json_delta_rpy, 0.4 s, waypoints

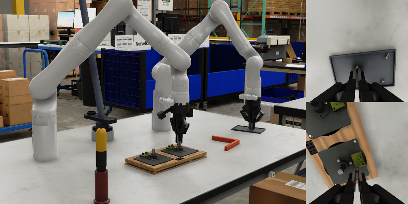R 384 88 831, 0 0 -100, -94 35 0, 6. L 378 647 788, 0 0 -100, -99 -14 0, 2. Camera 1469 -1156 1275, -69 70 -18, 71 71 1

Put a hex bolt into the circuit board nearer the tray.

{"right": {"position": {"x": 0.1, "y": -0.3, "z": -4.5}, "grip": 0.00}, "left": {"position": {"x": -0.2, "y": -0.3, "z": -1.8}, "rotation": {"roll": 0.0, "pitch": 0.0, "yaw": 0.1}, "grip": 0.00}}
